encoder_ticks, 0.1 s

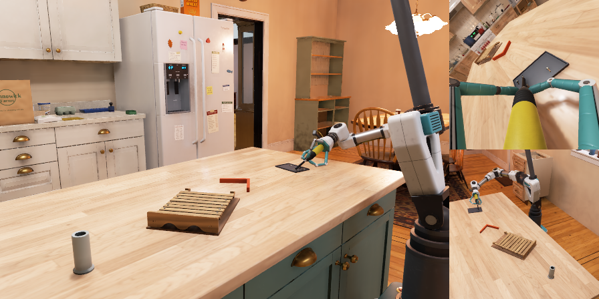R joints 89 74 -93 92 -26 53 -113, 635 -214 32, 21 86 -46, 20 -50 -84, 20, tips 0 -17 166, 16 7 166, -13 6 165. Torso joints 151. Base. Camera -243 1280 446, 68 -71 -20, -72 -69 -1
3063,2895,987,3093,1754,2651,761,20,0,-17,166,16,7,166,-13,6,165,151,0,0,2048

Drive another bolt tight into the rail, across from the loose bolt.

3068,2894,986,3093,1745,2651,770,5,0,5,152,-9,-9,144,11,-6,146,151,0,0,2048
